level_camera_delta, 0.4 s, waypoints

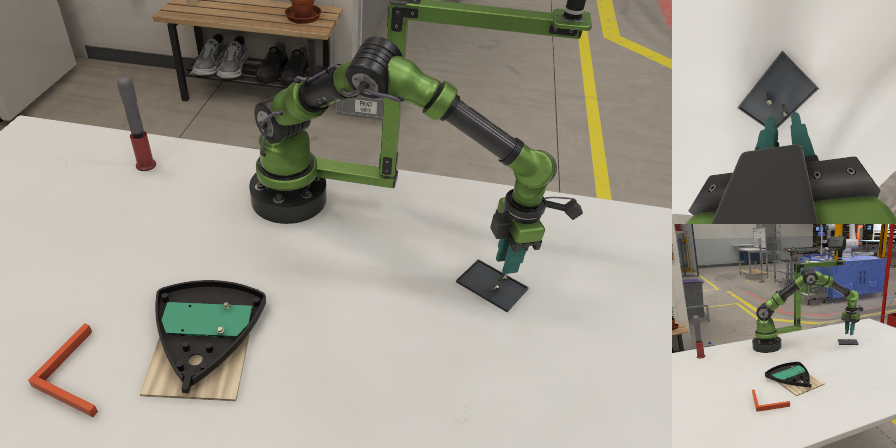R 323 821 809, -2 100 1, -18 -1 98, 22. Camera 878, 0 67 74, 100 0 0

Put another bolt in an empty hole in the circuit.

R512523504499503498500
